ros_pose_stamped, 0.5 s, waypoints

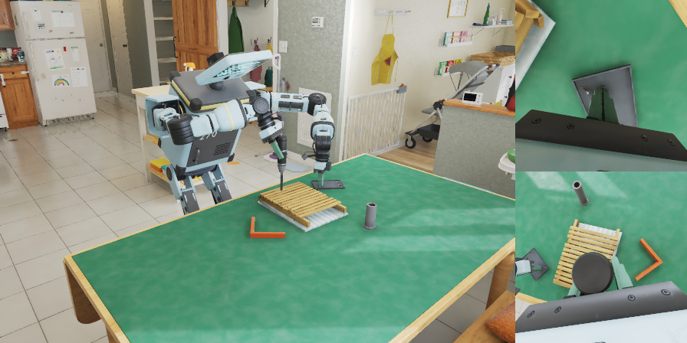R 589 0 268, 46 22 -86, 43 -90 -1, 36. L 492 340 15, 0 0 -100, -46 89 0, 1. Base. Camera 1716 -1017 804, -73 57 -37, 62 78 0
right_pose: {position: {x: 0.5887, y: -0.0003, z: 0.2684}, orientation: {x: -0.941, y: -0.210, z: -0.257, w: 0.061}}
right_gripper: {position: 0.0365}
left_pose: {position: {x: 0.4923, y: 0.3395, z: 0.0150}, orientation: {x: 0.237, y: -0.971, z: -0.002, w: 0.000}}
left_gripper: {position: 0.0014}
base: {forward: 0.0000, left: 0.0000, turn_left: 0.000}

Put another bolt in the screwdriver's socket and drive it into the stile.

right_pose: {position: {x: 0.5883, y: -0.0004, z: 0.2698}, orientation: {x: -0.941, y: -0.206, z: -0.263, w: 0.059}}
right_gripper: {position: 0.0258}
left_pose: {position: {x: 0.4922, y: 0.3396, z: 0.0200}, orientation: {x: 0.237, y: -0.971, z: -0.002, w: 0.000}}
left_gripper: {position: 0.0003}
base: {forward: -0.0001, left: 0.0001, turn_left: 0.000}
